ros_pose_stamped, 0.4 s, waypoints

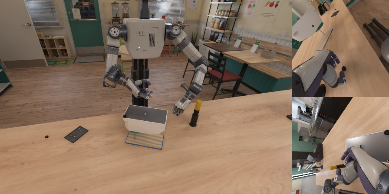R 556 -78 309, 1 100 -4, 82 -3 -58, 19, tips 17 23 106, 17 71 108, 6 44 74, -10 40 66, -22 39 59. L 464 158 18, 0 0 -100, -26 96 0, 18, tips 17 -24 107, 17 -70 108, 7 -44 74, -10 -40 66, -21 -39 60. Base. Camera 1192 -284 687, -81 22 -55, 25 97 2
right_pose: {position: {x: 0.5556, y: -0.0780, z: 0.3093}, orientation: {x: -0.642, y: -0.329, z: -0.321, w: 0.614}}
right_gripper: {position: 0.0191}
right_thumb: {thumb_x: 0.0170, thumb_y: 0.0231, thumb_z: 0.1064}
right_index: {index_x: 0.0168, index_y: 0.0709, index_z: 0.1076}
right_middle: {middle_x: 0.0063, middle_y: 0.0436, middle_z: 0.0737}
right_ring: {ring_x: -0.0103, ring_y: 0.0403, ring_z: 0.0657}
right_little: {little_x: -0.0215, little_y: 0.0390, little_z: 0.0594}
left_pose: {position: {x: 0.4639, y: 0.1583, z: 0.0178}, orientation: {x: 0.132, y: -0.991, z: 0.000, w: 0.000}}
left_gripper: {position: 0.0176}
left_thumb: {thumb_x: 0.0174, thumb_y: -0.0240, thumb_z: 0.1066}
left_index: {index_x: 0.0169, index_y: -0.0696, index_z: 0.1076}
left_middle: {middle_x: 0.0065, middle_y: -0.0436, middle_z: 0.0738}
left_ring: {ring_x: -0.0099, ring_y: -0.0400, ring_z: 0.0659}
left_little: {little_x: -0.0215, little_y: -0.0390, little_z: 0.0597}
base: {forward: 0.0000, left: 0.0000, turn_left: 0.000}

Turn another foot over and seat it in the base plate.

right_pose: {position: {x: 0.5557, y: -0.0781, z: 0.3092}, orientation: {x: -0.642, y: -0.330, z: -0.320, w: 0.613}}
right_gripper: {position: 0.0190}
right_thumb: {thumb_x: 0.0169, thumb_y: 0.0230, thumb_z: 0.1061}
right_index: {index_x: 0.0164, index_y: 0.0709, index_z: 0.1075}
right_middle: {middle_x: 0.0063, middle_y: 0.0436, middle_z: 0.0733}
right_ring: {ring_x: -0.0103, ring_y: 0.0402, ring_z: 0.0659}
right_little: {little_x: -0.0215, little_y: 0.0392, little_z: 0.0594}
left_pose: {position: {x: 0.4636, y: 0.1599, z: -0.0083}, orientation: {x: 0.133, y: -0.991, z: 0.000, w: 0.000}}
left_gripper: {position: 0.0185}
left_thumb: {thumb_x: 0.0174, thumb_y: -0.0238, thumb_z: 0.1066}
left_index: {index_x: 0.0166, index_y: -0.0695, index_z: 0.1076}
left_middle: {middle_x: 0.0065, middle_y: -0.0437, middle_z: 0.0736}
left_ring: {ring_x: -0.0099, ring_y: -0.0400, ring_z: 0.0660}
left_little: {little_x: -0.0215, little_y: -0.0389, little_z: 0.0598}
